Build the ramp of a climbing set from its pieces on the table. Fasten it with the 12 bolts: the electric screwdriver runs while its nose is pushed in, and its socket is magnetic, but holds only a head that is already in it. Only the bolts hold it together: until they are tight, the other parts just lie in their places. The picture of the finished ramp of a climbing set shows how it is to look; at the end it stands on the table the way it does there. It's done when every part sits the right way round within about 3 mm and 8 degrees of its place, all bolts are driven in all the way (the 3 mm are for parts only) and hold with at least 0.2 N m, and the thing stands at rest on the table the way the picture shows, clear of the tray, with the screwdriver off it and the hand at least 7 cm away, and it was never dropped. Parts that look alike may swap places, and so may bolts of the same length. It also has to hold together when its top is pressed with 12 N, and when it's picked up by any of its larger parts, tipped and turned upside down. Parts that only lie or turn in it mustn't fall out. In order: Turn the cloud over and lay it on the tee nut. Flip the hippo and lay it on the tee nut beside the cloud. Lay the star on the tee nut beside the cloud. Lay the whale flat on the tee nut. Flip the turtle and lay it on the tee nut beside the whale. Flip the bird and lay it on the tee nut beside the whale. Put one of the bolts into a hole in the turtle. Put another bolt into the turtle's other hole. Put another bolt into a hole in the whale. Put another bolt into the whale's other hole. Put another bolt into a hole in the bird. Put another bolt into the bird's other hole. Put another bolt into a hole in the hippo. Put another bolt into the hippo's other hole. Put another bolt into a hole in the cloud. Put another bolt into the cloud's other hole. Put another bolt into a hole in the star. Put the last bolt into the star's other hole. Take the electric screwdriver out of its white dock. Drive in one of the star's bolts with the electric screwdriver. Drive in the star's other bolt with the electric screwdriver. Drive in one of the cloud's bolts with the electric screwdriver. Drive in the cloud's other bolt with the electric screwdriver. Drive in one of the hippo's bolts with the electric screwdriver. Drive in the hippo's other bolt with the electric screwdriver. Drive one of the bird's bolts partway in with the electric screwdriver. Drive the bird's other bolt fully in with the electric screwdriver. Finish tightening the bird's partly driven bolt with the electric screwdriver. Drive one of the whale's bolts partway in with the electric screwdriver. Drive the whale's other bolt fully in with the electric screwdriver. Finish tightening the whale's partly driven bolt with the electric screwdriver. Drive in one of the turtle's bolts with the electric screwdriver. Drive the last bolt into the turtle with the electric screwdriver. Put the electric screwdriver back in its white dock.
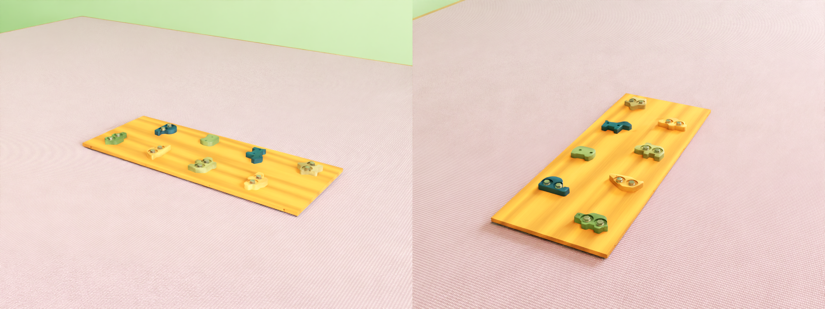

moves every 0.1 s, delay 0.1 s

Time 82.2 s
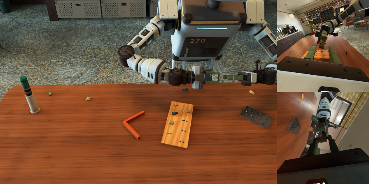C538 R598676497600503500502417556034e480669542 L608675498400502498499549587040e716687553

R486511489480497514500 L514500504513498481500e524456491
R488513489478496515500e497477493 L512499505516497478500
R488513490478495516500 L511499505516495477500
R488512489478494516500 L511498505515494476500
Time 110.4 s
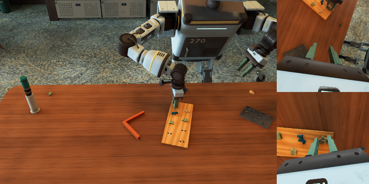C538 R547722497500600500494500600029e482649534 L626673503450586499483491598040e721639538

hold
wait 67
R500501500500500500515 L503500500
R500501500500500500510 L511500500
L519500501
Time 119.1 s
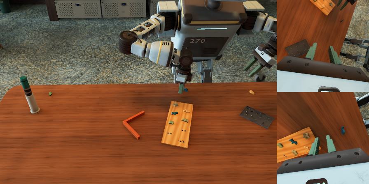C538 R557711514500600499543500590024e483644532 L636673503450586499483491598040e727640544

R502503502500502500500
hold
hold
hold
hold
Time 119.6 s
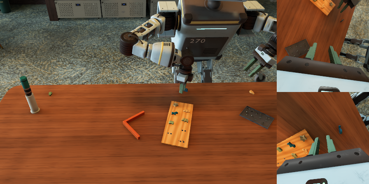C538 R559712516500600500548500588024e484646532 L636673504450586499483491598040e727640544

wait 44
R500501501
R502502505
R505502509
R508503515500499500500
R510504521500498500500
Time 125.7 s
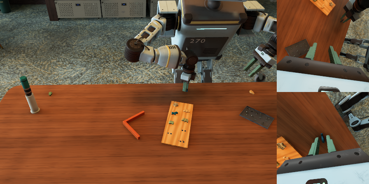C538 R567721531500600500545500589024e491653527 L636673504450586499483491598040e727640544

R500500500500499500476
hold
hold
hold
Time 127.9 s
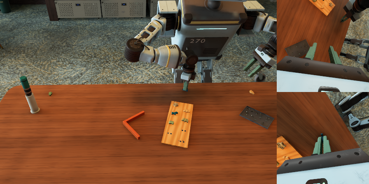C538 R567720531500600500545500589006e491653527 L635673503449586499484491598048e727641544

R503479495501504497500 L474514490496505509500
R508476489501508494500e495487502 L468517487495507511500
R514478483502514490500 L465519485494507511500
R519481478503519486500 L466519487494506511500
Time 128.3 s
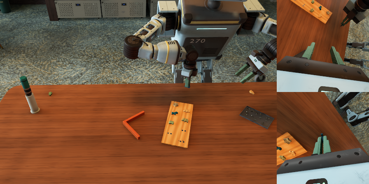C538 R569711528507600500553496585006e489648528 L623680499438579499493496600052e723647540

R521483475504522484500 L470519489495505509500
R522483473505522484500 L474519493496503506500e486513490
R522483473506522484500 L478518497
R522483473508522483500e496503503 L484515499
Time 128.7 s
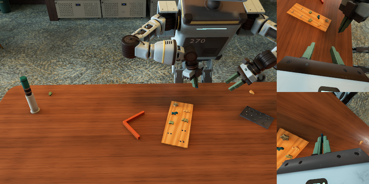C538 R578704517529596501574477563006e486649530 L610688495430571499500502600052e716655535

R522484473510521483500 L489511500
R522483472511521483500 L494507500
R523482473512520483500
R522484475512518484500
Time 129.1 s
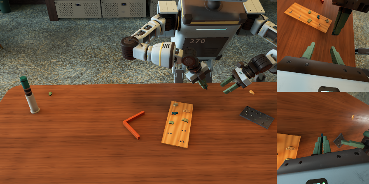C538 R587697506550586502580452536006e486651531 L606692495430571498500502600052e713657533

R522487476512516486500
R521494481511513489500
R521503488507508492500
R518508494503504495500
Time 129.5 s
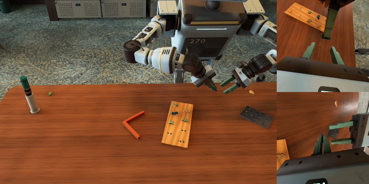C538 R597692495569573502572431504006e489655529 L606692495430571498500502600052e713657533

R513509498
R507507500
hold
hold
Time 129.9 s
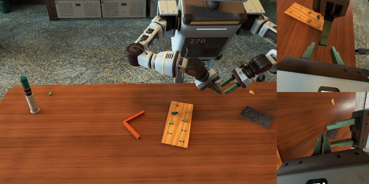C538 R602695494571570501570429502006e493659527 L606692495430571498500502600052e713657533

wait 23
L499501500500500500490
L497503500
L495505500
L493507500500500501500
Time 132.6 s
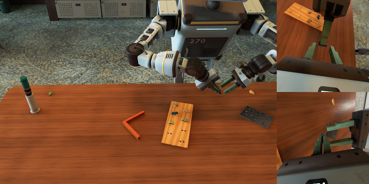C538 R602695494571571501570429502006e493659527 L606693495430571498500502600042e712657532

L492508500
L494507500
L496504500499501500500
hold
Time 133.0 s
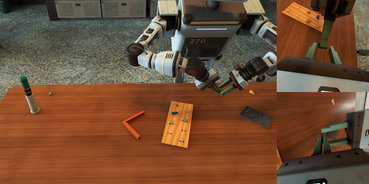C538 R602695494571571501570429502006e493659527 L603696495429570498500502600042e710659531

L499500500500500500500
L500500500500500500484
L500500500500500500500
hold
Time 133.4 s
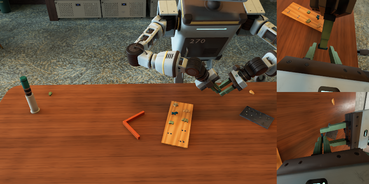C538 R602695494571570501570429502006e493659527 L602696495429570498500503600040e710660531

hold
hold
L500500500500500500492
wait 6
R501500500500500500516
hold
R500500500
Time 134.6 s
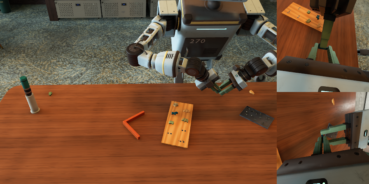C538 R602695494571570501570429502006e493659527 L602696495429570498500503600032e710660531

hold
hold
R499499500
R498497500 L501501500
R492491500 L504504500
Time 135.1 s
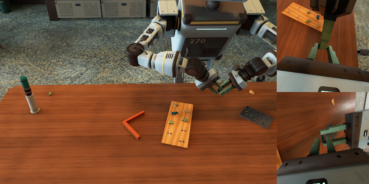C538 R602695494571570501570429502022e493659527 L602696495429570498500503600032e710660531

R485485499 L508508501
R484485499 L510511501
R489488500 L510510500
R494493501 L506507500
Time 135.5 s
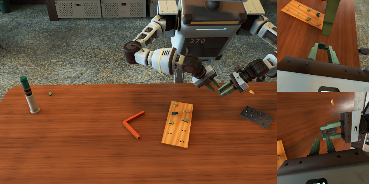C538 R597691494571570501570429502022e489656529 L604699495429570498500503600032e712661533

hold
R500500500
hold
hold
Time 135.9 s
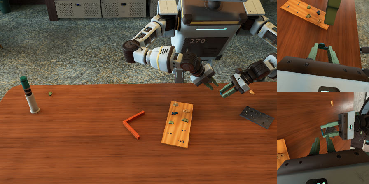C538 R595688494571571501570429502022e488656530 L607701495429570498500503600032e713662534

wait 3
B501497500
B502493500
B503488500
B504485500
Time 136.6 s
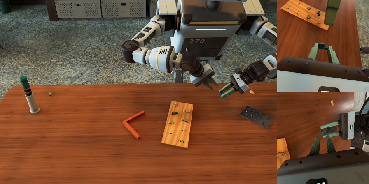C538 R594688494571571501571429502022e487656529 L606701494429570498500503600032e711662534

B506481500
B507478500
L500500499 B507475500
B508472500
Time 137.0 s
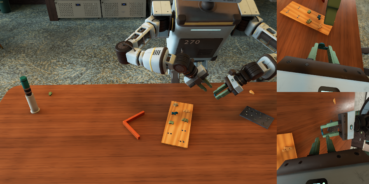C538 R585688491571571501571429502022e479656527 L596701491429570498500503600032e703662531

B509469500
B510467500
B510465500
B510464500
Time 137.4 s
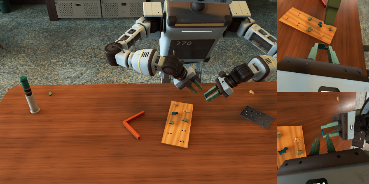C538 R571688487571571501571429502022e466656523 L582701487429570498500503600032e690662527

B510463500
B511462500
B511462500
B511462500
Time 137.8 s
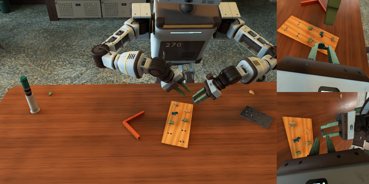C538 R557688483571571501571429502022e450656518 L568701483429570498500503600032e674662522

B511463500
B511463500
B510465500
B510467500
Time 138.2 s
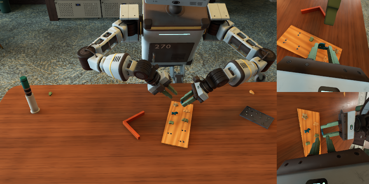C538 R538688477571570501570429502022e433656513 L550701477429570498500503600032e658662517

B509469500
B508472500
B507474500
B507477500
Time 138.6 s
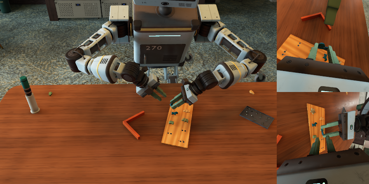C538 R525688473571570501570429502022e420656508 L537701473429570498500503600032e644662513

B506480500
B505484500
B503488500
B502492500
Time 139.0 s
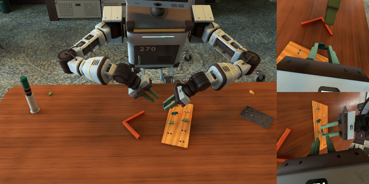C538 R517688470571570501570429502022e411656506 L528701470429570498500503600032e635662510

B501496500
hold
hold
hold
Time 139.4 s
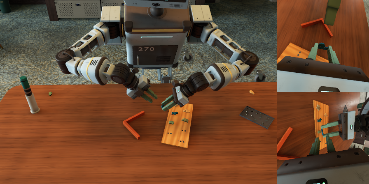C538 R516688470571570501570429502022e409656505 L527701470429570498500503600032e633662509

hold
hold
hold
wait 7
R496500502500500501540 L500500499499501499500
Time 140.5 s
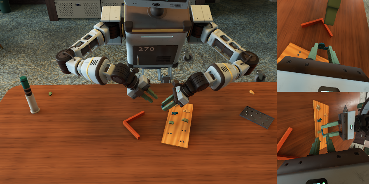C538 R516688470571571501570429502022e409656505 L527701470429570498500503600032e633662509

R489501504500500502540 L501501497496504497500
R479504508499499503536 L501502495492509495500
R467507513499499505500 L502502492488513492500
R458508516499499506500 L502503490486517490500
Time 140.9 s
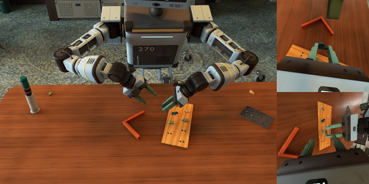C538 R509689473568573501573432503065e405655508 L528702468433574499510511599032e632661508

R453507517498498506500 L503503488485519489500
R452507516499498507500 L503503488486520488500
R453506516499498508500 L503503489486521488500
R454506516499498508500 L504504489487522488500
